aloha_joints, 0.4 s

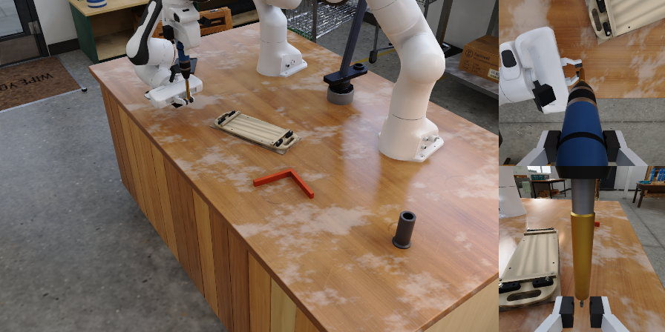R joints 11 41 -12 115 82 94 23, 561 -170 96, -17 98 -14, 98 17 0, 14. L joints 38 35 11 74 -6 72 49, 562 -162 292, -1 1 -100, 0 100 1, 37. Camera 1173 1180 917, -43 -67 -60, -84 55 -2
[0.670, 0.616, 0.187, 1.288, -0.098, 1.259, 0.854, 0.46, 0.185, 0.721, -0.215, 2.009, 1.433, 1.635, 0.396, 0.17]

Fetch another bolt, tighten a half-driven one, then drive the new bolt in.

[0.668, 0.586, 0.189, 1.312, -0.094, 1.267, 0.856, 0.00, 0.163, 0.719, -0.232, 2.015, 1.401, 1.651, 0.384, 0.17]
